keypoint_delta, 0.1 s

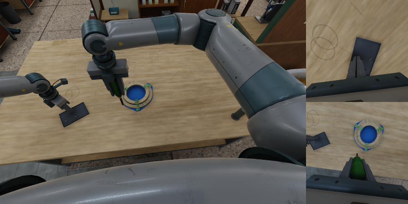R -154 477 328, -1 100 0, 99 1 11, 34. L -485 692 342, -1 100 0, 85 0 -53, 2. Camera 707, 0 86 50, 100 0 0

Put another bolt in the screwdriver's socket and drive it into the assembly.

R500499500510500501490500499 L500496500496501502504501497
